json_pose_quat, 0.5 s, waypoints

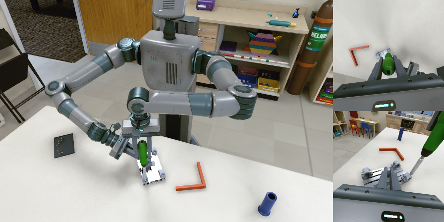R 527 69 61, -10 88 -46, 99 11 1, 10. L 616 96 202, 0 -1 -100, 43 -90 1, 36. Base. Camera 1135 379 889, -73 -27 -63, -35 94 1
{"right": {"position": [0.527, 0.069, 0.061], "rotation": [0.386, -0.567, -0.639, -0.348], "gripper": 0.010}, "left": {"position": [0.616, 0.096, 0.202], "rotation": [0.003, 0.976, 0.220, 0.000], "gripper": 0.036}, "base": [0.000, 0.000, 0.000]}

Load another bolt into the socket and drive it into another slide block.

{"right": {"position": [0.526, 0.069, 0.056], "rotation": [0.384, -0.570, -0.640, -0.343]}, "left": {"position": [0.618, 0.097, 0.206], "rotation": [0.004, 0.976, 0.219, -0.001], "gripper": 0.026}}
